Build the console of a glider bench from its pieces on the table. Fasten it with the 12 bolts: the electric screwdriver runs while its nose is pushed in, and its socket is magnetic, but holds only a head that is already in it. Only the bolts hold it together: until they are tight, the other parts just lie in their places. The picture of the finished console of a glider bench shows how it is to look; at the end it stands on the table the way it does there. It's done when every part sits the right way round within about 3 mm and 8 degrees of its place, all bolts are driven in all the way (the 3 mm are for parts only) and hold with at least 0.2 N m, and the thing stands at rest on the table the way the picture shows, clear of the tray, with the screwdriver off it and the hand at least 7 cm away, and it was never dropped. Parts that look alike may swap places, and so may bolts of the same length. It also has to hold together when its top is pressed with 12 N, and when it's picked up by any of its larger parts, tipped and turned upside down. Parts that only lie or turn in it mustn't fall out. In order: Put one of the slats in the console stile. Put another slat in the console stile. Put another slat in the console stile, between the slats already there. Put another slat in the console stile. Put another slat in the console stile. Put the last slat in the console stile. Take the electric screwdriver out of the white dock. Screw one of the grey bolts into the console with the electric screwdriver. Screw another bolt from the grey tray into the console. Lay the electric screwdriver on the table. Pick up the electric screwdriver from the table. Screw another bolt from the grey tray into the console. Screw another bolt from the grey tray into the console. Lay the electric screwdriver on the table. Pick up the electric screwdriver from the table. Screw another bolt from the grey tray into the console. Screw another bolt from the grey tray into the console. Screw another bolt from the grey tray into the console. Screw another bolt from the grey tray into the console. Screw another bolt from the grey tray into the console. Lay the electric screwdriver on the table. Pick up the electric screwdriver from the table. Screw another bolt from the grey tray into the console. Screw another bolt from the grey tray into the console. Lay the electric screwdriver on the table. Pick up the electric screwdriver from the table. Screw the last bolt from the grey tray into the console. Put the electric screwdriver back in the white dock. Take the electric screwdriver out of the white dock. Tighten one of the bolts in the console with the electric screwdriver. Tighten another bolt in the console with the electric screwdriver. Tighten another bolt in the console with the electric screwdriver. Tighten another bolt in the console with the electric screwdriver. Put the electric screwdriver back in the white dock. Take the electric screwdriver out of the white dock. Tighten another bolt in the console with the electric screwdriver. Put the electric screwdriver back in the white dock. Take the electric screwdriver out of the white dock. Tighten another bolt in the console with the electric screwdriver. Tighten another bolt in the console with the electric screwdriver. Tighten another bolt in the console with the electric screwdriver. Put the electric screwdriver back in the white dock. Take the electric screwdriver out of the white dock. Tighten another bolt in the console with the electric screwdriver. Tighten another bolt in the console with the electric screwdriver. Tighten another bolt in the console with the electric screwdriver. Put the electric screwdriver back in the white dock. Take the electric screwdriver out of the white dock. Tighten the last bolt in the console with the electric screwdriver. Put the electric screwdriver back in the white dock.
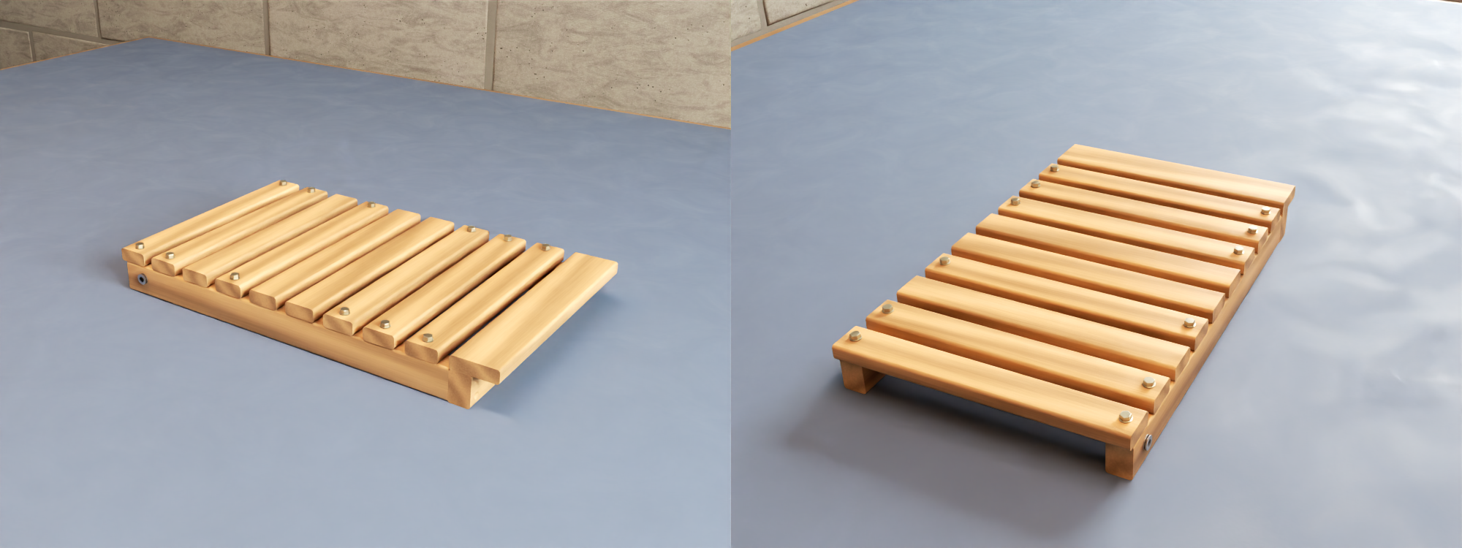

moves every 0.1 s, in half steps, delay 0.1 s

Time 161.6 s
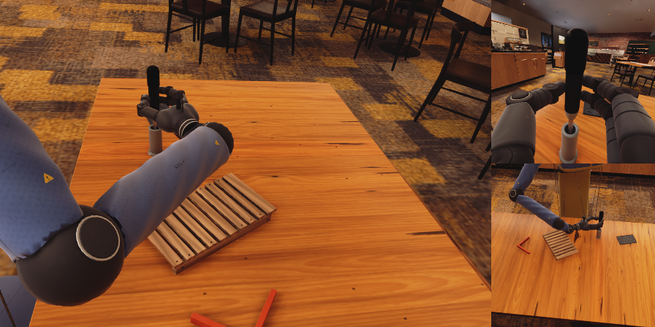C536 R450629502440500580580500560023t500477675i515523677m485522677e457595333

R496442502497500499500
R496434502497500497500
R498442501491500493500e522468486
R497460499485500489500
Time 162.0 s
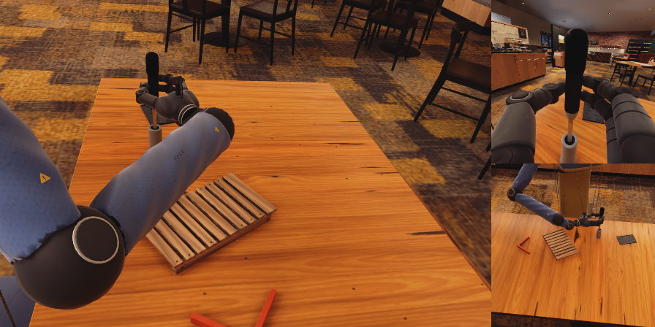C536 R451617502440503580580500560023t500477675i515522677m485522677e459591330

R498472501483500486500
R498478501483500486500
R496480502484498487500
R496482502486498488500
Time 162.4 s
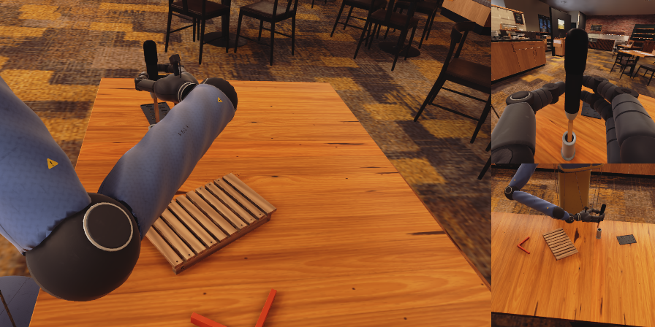C536 R451613502441517579580500560023t500477675i515522677m485522677e464586329

R496486502491500493500i500485495
hold
hold
hold
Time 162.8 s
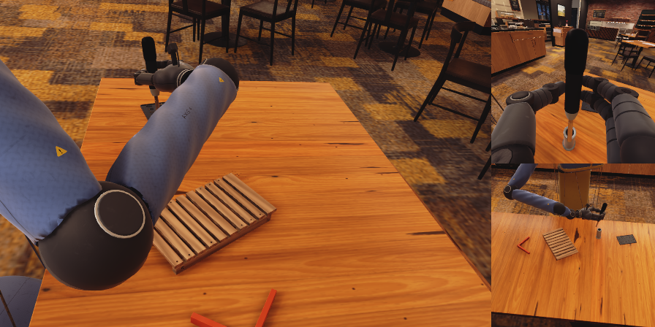C536 R450611502442526577580500560023t500477675i515522677m485522677e467583330

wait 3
Rt500520492
hold
hold
R496488502
R494474502499500498500
